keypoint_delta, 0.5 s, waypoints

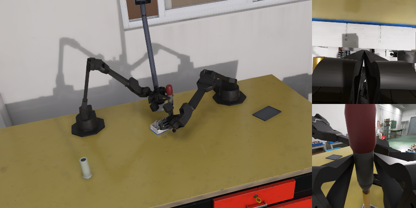R -10 902 1679, 85 -3 -52, -52 1 -85, 31. L -64 1056 1653, -51 46 73, -82 -1 -57, 0. Camera 1095, -5 49 87, 99 10 0

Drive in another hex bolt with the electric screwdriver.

R473505520496480500509480516 L500500500500500500500500500
